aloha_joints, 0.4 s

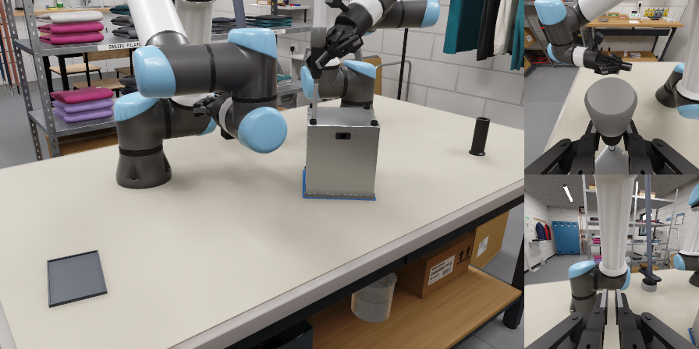R joints -15 23 93 30 90 0, 371 -365 272, -97 25 -6, 25 97 0, 10. L joints 27 5 110 149 42 -47, 421 -117 345, 0 -83 -56, -100 0 0, 29. Camera 1220 -866 521, -74 54 -39, 59 81 0
[0.476, 0.088, 1.913, 2.594, 0.741, -0.824, 0.33, -0.264, 0.400, 1.619, 0.520, 1.573, -0.004, 0.12]

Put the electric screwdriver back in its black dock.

[0.307, -0.080, 1.979, 2.342, 0.686, -1.021, 0.22, -0.264, 0.400, 1.619, 0.521, 1.574, 0.000, 0.12]
